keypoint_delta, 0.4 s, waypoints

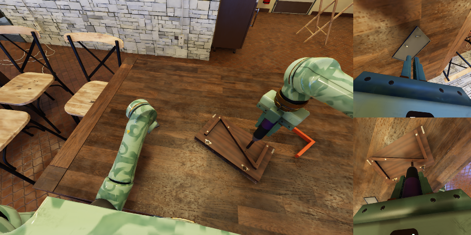R 294 411 269, 0 100 0, 58 0 -82, 33. L -154 530 374, -23 86 45, -78 -44 45, 7. Base. Camera 1394, 0 79 61, 100 0 0

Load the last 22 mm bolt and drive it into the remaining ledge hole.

R500499500506499491494499508 L490519515475505468492501494 B500500500
